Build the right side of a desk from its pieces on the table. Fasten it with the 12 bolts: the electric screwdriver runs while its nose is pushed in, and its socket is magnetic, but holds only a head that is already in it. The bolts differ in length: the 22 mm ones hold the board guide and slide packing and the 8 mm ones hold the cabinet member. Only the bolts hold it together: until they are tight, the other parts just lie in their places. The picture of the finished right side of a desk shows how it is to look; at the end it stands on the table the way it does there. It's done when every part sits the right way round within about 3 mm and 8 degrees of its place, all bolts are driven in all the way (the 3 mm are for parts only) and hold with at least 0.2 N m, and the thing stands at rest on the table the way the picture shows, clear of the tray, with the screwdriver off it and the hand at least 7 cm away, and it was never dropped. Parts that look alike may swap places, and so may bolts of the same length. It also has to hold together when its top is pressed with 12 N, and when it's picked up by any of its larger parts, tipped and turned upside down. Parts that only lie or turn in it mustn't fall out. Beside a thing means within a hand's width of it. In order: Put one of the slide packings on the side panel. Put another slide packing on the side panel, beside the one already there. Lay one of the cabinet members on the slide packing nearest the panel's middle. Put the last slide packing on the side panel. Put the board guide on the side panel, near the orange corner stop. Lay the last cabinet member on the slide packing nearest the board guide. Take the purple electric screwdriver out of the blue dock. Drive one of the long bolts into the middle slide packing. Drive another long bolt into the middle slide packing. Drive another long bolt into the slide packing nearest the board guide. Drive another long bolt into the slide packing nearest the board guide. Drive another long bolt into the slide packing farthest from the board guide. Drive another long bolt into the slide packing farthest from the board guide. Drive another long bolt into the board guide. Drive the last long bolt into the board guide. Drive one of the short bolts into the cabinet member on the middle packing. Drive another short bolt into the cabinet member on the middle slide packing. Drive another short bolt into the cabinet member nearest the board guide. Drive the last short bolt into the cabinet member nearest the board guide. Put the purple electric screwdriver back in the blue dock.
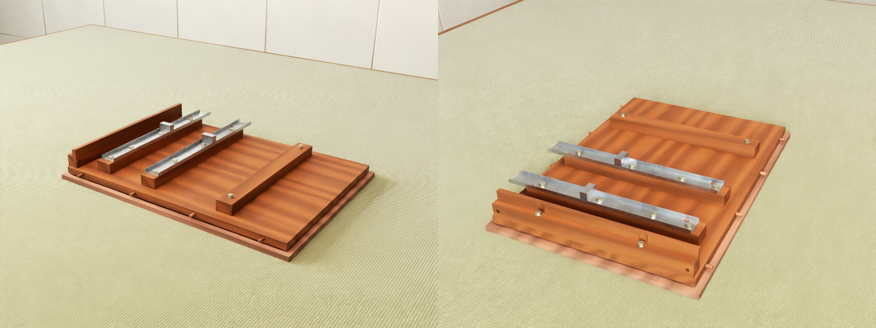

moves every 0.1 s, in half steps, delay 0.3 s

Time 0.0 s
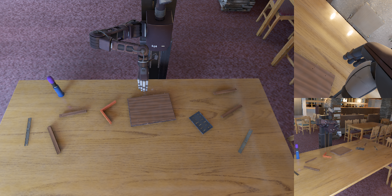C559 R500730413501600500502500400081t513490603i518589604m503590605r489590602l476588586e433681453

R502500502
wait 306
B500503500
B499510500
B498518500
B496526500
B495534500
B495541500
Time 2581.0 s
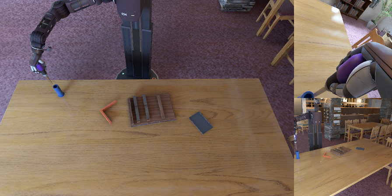C559 R338728436510599493442500419022t514521604i519555605m505557604r491536547l482535543e364681524

R510518502
R508512500
R504506502
hold
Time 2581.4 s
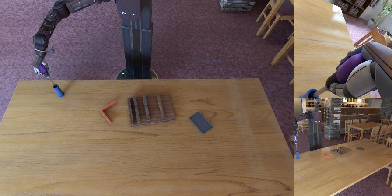C559 R340733436510599494441501419022t514521604i519555605m505557604r491536547l482535543e365682524

hold
hold
hold
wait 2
R502498502
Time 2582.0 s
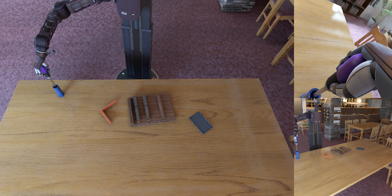C559 R340734436510599494441501419022t514521604i519555605m505557604r491536547l482535543e365683524

R502500502
R504504502
R504506504
R504508504
R502506502
R502506502
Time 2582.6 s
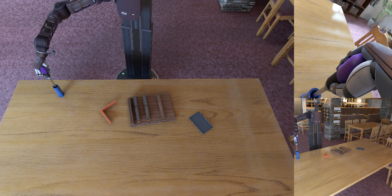C559 R340736436510599494441501419022t514521604i519555605m505557604r491536547l482535543e365683524

R502506502
R502508502
R502508502
R504506502
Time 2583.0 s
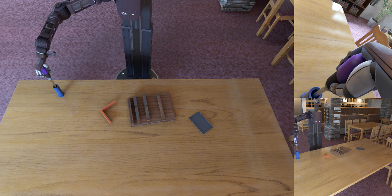C559 R340738436510599494441501419022t514521604i519555605m505557604r491536547l482535543e365684524

R504502502
hold
hold
R502496502
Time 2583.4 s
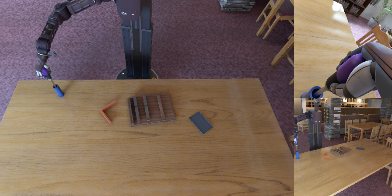C559 R340740436510599494441501419022t514521604i519555605m505557604r491536547l482535543e365685523

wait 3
R504500502
R504504502
R502514502
R502520502
R504532502
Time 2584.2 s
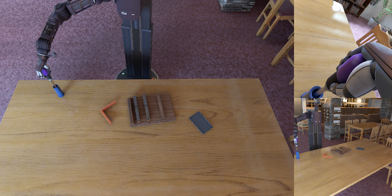C559 R340740436510599494441501419022t514521604i519555605m505557604r491536547l482535543e366686523

R504542502
R502546502
R502544502
R502536502
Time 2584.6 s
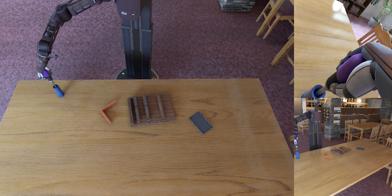C559 R340746436510599494441501419022t514521604i519555605m505557604r491536547l482535543e367689522

R504526502
R504514502
R502506502
R502502502
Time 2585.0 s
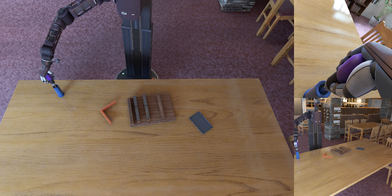C559 R340755436511599494441501419022t514521604i519555605m505557604r491536547l482535543e369693520

hold
hold
hold
hold
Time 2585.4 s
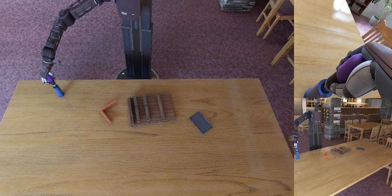C559 R340757436510599494441501419022t514521604i519555605m505557604r491536547l482535543e370693520

hold
R504496502
R504498502
R504500504
R504504504
R504506502
R504508502
R502506502
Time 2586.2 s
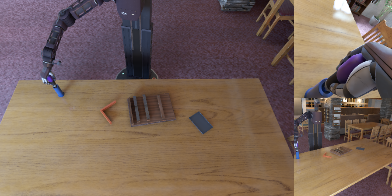C559 R340757436510599494441501419022t514521604i519555605m505557604r491536547l482535543e370694520

R502508504m499491497
R504508502
R504508502
R504506502
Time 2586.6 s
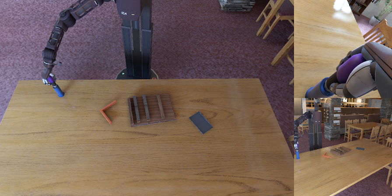C559 R340760436510599494441501419022t514521604i519555605m505557604r491536547l482535543e371695519

R504504502
hold
R502496502
hold
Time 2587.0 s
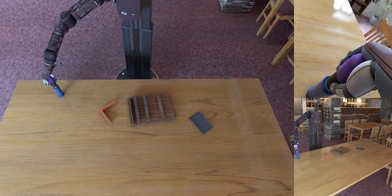C559 R340762436510599494441501419022t514521604i519555605m504557604r491536547l482535543e371696518

Rt499515496
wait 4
Rt499512497i500497499m501493498
Rt499510498i500498500m501494498
R504498504t499506499i500499500m500497499
Rt500501500i499500500m499499500
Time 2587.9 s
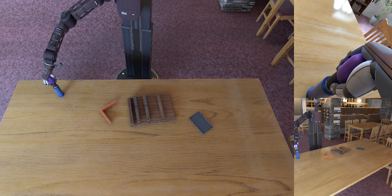C559 R340761436510599494441501419022t513521604i519555605m504557604r491536547l482535543e372696518

R504498502t500498500i500502500m499502500
hold
hold
hold
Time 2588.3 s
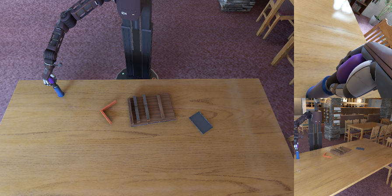C559 R340761436510599494441501419025t514520605i519556605m504558605r491536547l482535543e371696518

Rt500495500i500505500m500504500r500500501l500499502
Rt499495500m501505501r500499503l500498503
Ri500504500m501503501r501497504l500498505
Rt499499500i500502500r500499505l500500503
Rt500495500i500506500m500505500r500500504l500500502
Rt500496500r500501504l500500501
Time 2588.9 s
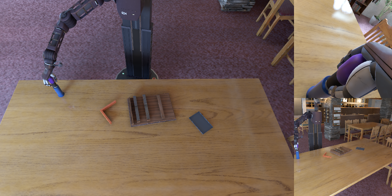C559 R340761436510599494441501419035t513515605i519562605m505563605r491535549l482534545e371696518

Rr500500503l500500501
Rr500500503l501500501
Rt500494500i500506500m500505500r500500503
Rm500505500
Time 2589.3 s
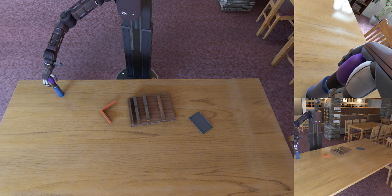C559 R340761436510599494441501419044t513511605i520568605m505568605r492534554l481533548e371696518

Rl500500501
hold
Rr500500499l500499501
R504494502
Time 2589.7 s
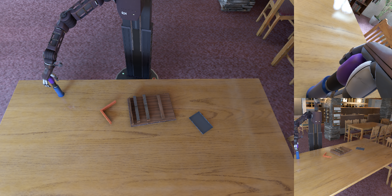C559 R340761436510599494441501419056t512505605i520574605m505573605r492534557l482533550e371696518

R504488502
R502480502
R502470502r500500499
R502454504
R502438504
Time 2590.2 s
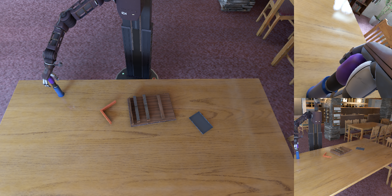C559 R341760436510599494441501419056t512505605i520574605m505573605r492534556l482532550e371695519

R502424502
R502424502
R502430502
R504444502
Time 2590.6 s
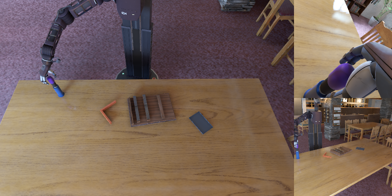C559 R341749436510599493441501419056t512505605i520574605m505573605r492534556l482532550e367690522

R504460500
R502474500
hold
R502496502
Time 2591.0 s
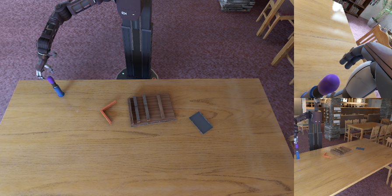C559 R341737436510599493441501419056t512505605i520574605m505573605r492534556l482532550e365686524

hold
hold
hold
hold
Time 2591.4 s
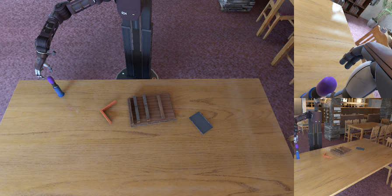C559 R340736436510599494441501419056t512505605i520574605m505573605r492534556l482532550e365685524

hold
hold
hold
hold
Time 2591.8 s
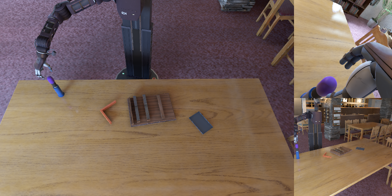C559 R340736436510599494441501419056t512505605i520574605m505573605r492534556l482532550e365685524

hold
hold
hold
hold
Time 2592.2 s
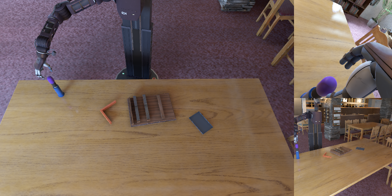C559 R340736436510599494441501419056t512505605i520574605m505573605r492534556l482532550e365685524

done
